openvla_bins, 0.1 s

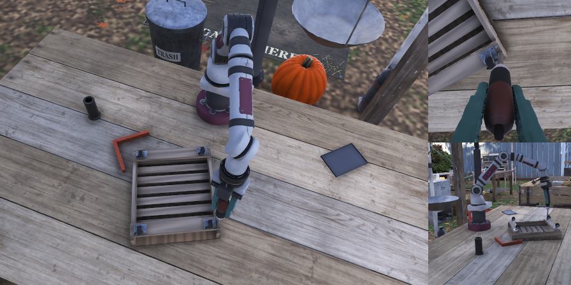R 20 174 838, -16 68 71, 88 43 -22, 30. Camera 986, 7 -56 -83

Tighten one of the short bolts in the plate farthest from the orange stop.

128 128 128 128 128 128 0
